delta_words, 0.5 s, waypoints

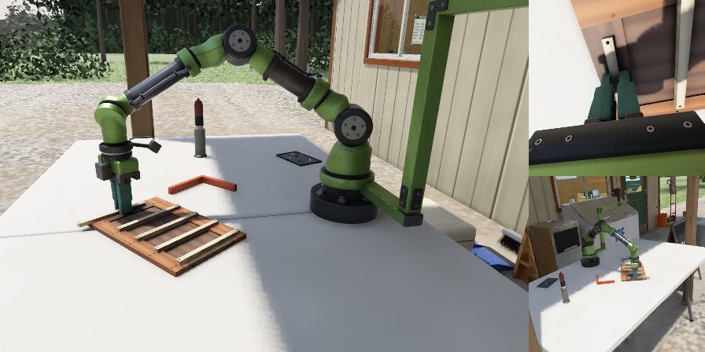R -322 357 794, 1 100 0, 75 0 -66, 10. Camera 382, 1 33 94, 100 -2 0

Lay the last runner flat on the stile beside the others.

R up 8 cw 1 close 10
